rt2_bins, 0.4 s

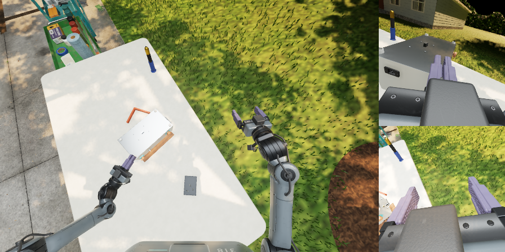R 506 -248 1183, 89 15 -43, 17 -99 0, 94. L 339 308 970, 86 -51 9, -51 -86 4, 6. Base. Head 0 69. Camera 216 0 1757, 36 0 -93, 0 -100 0

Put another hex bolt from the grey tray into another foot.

0 128 128 128 128 128 128 0 126 129 132 128 128 128 206 128 128 128 128 128
